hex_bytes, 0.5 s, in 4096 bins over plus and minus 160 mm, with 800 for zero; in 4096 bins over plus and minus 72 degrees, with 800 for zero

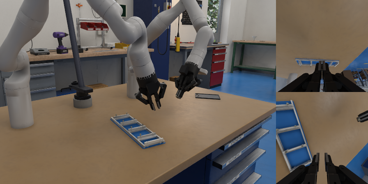R 70 286 873, 30 92 27, 92 -35 18, 14. L 198 283 1026, -43 82 -38, 63 -3 -78, 2. Camera 408, 0 26 96, 100 -1 0

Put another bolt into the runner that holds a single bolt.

8C98F57F076582A49CD5A6AA8458BE8027BE7A5FFF
